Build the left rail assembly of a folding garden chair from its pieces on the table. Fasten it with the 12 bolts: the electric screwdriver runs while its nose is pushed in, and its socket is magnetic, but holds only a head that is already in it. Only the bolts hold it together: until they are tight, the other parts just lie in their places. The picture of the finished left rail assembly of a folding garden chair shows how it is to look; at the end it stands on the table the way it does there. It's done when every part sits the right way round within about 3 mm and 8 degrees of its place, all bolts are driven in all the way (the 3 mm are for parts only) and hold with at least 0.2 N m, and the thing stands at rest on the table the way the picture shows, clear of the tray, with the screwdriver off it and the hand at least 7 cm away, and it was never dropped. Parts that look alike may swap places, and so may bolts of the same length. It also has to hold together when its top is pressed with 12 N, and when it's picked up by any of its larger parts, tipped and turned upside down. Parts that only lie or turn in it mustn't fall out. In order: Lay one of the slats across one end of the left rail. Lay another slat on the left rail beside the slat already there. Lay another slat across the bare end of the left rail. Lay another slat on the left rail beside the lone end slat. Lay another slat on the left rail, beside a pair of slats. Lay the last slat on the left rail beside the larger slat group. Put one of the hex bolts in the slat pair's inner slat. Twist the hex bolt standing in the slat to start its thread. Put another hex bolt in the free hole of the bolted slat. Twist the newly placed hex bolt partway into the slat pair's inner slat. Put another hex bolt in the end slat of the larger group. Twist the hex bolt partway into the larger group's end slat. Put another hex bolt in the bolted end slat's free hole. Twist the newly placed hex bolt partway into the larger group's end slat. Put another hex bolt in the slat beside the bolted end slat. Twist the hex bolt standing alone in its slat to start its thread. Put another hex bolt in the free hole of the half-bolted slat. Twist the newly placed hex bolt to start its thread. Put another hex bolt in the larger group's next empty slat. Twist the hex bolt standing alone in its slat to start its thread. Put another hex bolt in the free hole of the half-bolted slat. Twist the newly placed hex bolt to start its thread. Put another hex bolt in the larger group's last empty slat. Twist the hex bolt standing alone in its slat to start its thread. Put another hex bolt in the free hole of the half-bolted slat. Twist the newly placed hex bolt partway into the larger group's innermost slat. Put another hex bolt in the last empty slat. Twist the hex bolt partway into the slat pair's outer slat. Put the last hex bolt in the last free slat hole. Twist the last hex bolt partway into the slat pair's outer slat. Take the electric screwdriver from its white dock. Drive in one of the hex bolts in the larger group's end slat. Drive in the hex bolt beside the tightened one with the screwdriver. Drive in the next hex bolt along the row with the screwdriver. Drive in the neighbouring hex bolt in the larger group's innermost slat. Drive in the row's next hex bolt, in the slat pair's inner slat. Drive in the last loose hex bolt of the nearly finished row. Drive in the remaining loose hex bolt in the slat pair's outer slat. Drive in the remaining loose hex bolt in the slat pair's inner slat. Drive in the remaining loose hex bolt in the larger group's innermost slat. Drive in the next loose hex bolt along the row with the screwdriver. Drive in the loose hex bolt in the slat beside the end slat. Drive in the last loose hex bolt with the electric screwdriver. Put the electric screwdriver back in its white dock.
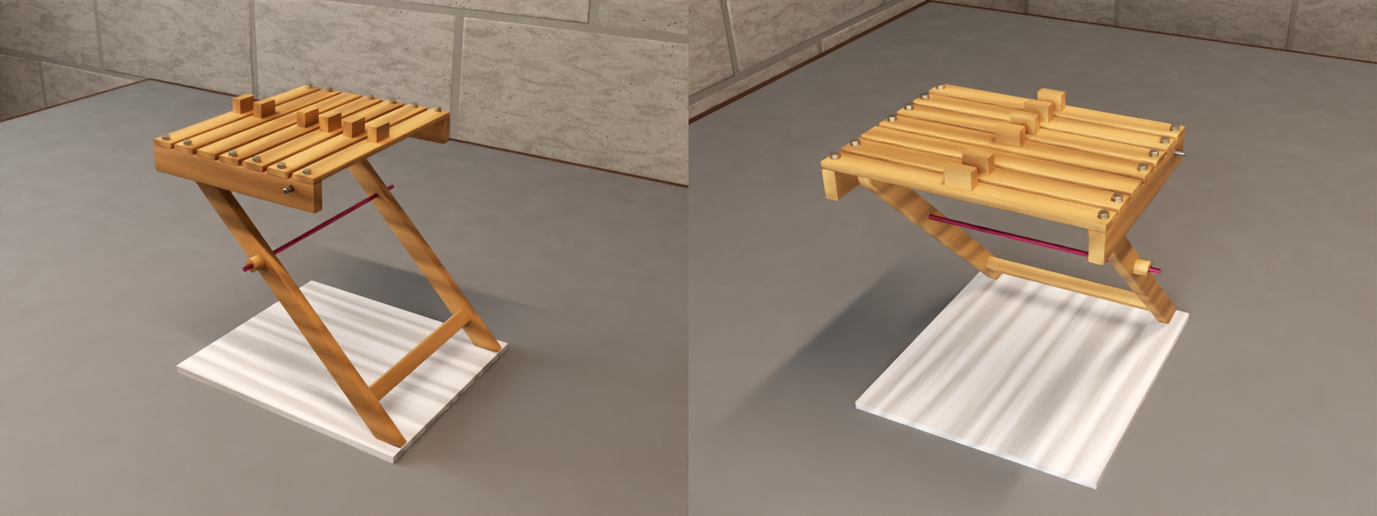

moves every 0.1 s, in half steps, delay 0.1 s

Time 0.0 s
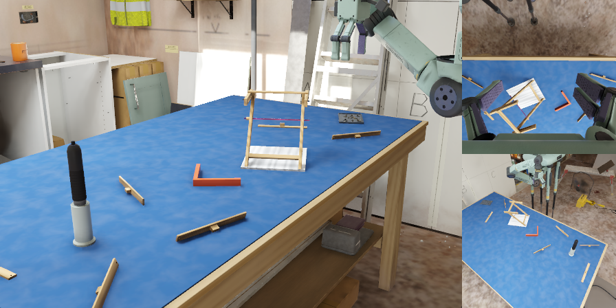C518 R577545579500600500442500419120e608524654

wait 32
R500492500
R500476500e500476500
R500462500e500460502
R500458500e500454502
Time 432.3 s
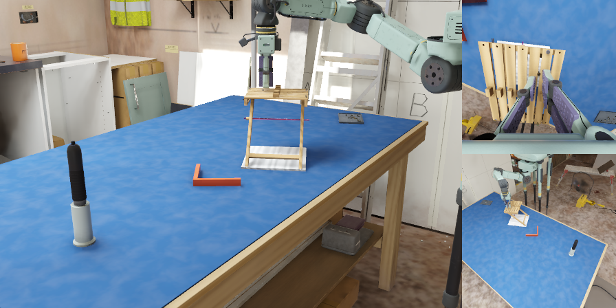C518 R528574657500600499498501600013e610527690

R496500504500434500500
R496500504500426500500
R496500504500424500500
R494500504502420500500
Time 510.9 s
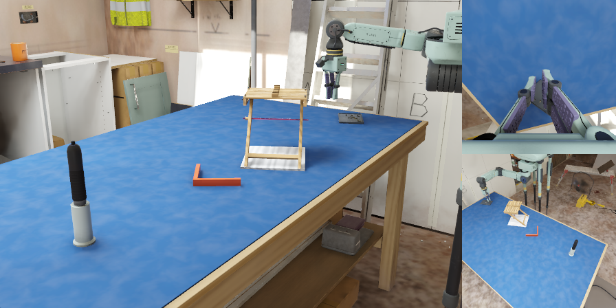C518 R599603738501600499445501583011e681553707

R562550574500478500500
R562546572500478500500
R562544576502478500500
R562544578502480500500
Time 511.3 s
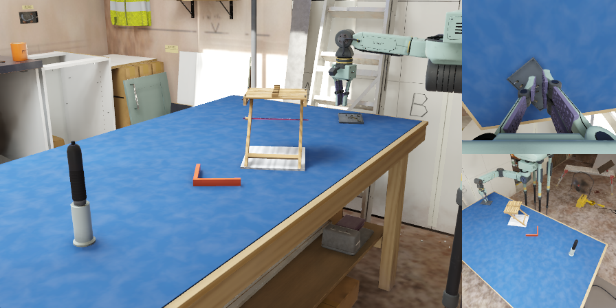C518 R614614756501600500431501572011e688560705

R554538570500482502500
R546532558500484500500
R532522542502488500500
R518512526502492500500
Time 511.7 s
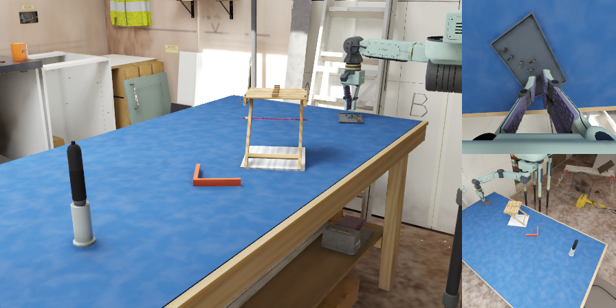C518 R623621768500600499423501564011e688562705

R510506514
hold
hold
hold
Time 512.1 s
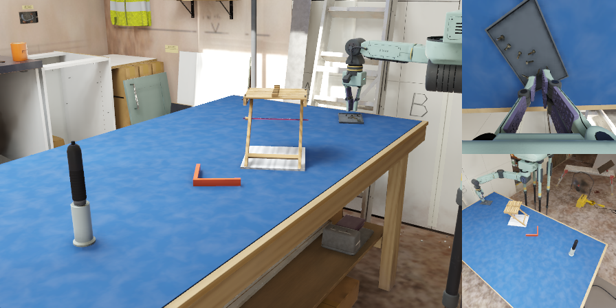C518 R625622770500600500422500562011e688563705

hold
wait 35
R500502498500498500500
R498506494500494500500
R498510490500492500500
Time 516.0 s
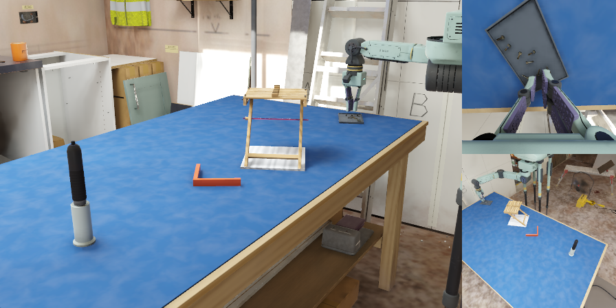C518 R625623770500600500421500561011e688563705

R496512488500490500500
R496514490500490500500
R496516494
R498514496
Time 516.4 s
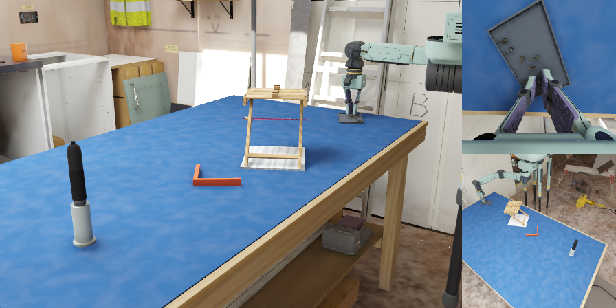C518 R624625768500600500417500556011e689564705

R500510498
R500506500
R500504500
R500504500
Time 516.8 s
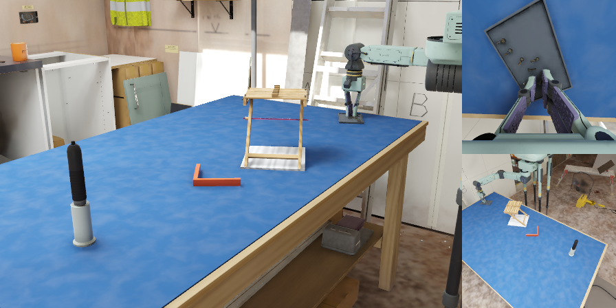C518 R624627768500600500417500556011e689565705

R500504500
R500504500500500500489
hold
hold
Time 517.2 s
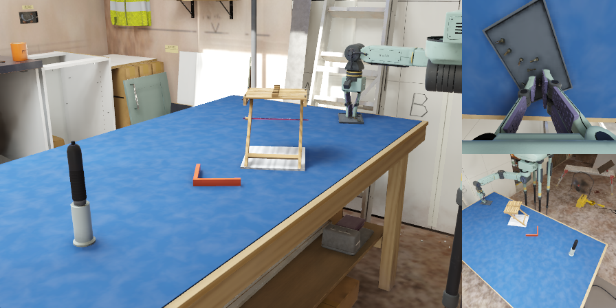C518 R624628768500600500417500556007e689566705

hold
hold
R500502500
hold
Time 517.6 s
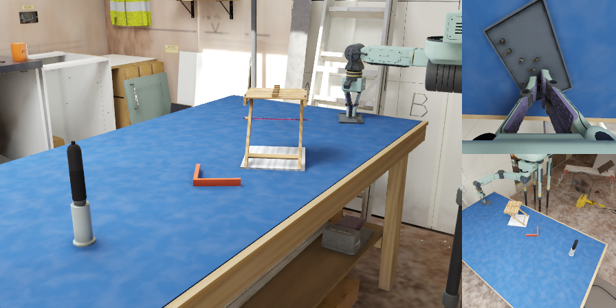C518 R624628768500600500417500556006e689566705

R500504500
hold
hold
R500502500
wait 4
Re500464500
hold
hold
hold
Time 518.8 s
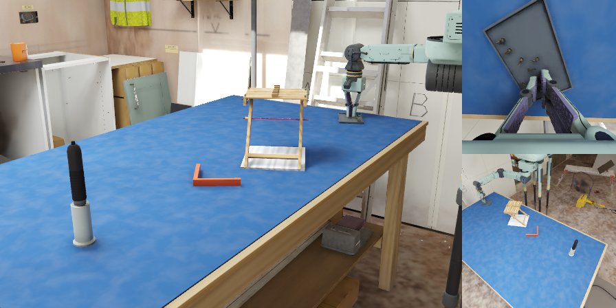C518 R624628768500600500417500556006e689561705

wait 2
R500500500
R500496500
R500488500
R498480498
R492472488500504500500
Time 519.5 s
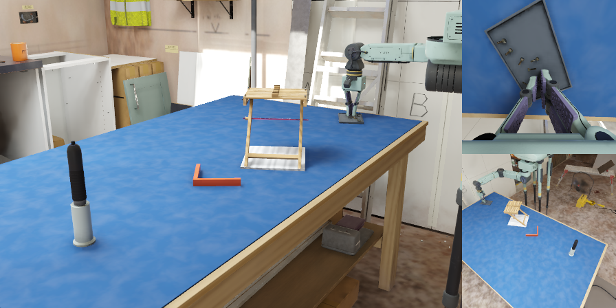C518 R624625767500600500417500556006e689560705

R482468476500508500500
R472462456500512500500
R464458438500516500500
R458456426500520500500
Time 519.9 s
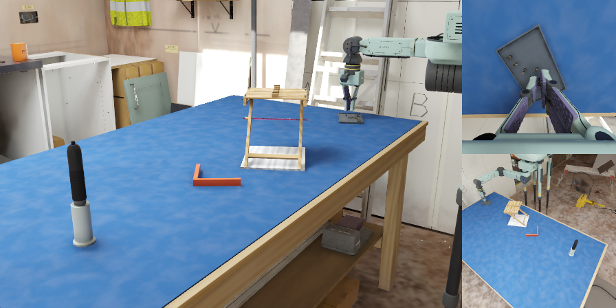C518 R619618759500600501422500563006e691555704

R452456422498522500500
R446456418498522500500
R446454418498522500500
R446452418498522500500
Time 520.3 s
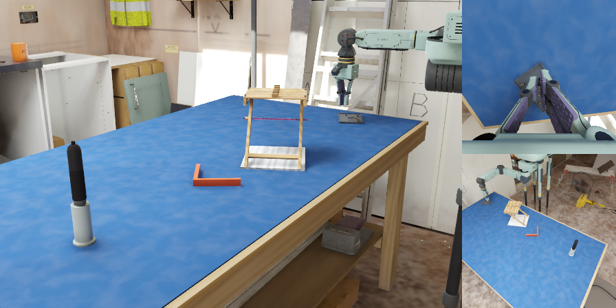C518 R608608742500600501433500574006e690549703

R446452422498524500500
R446452422498522500500
R446450420498522500500
R450450420500522500500
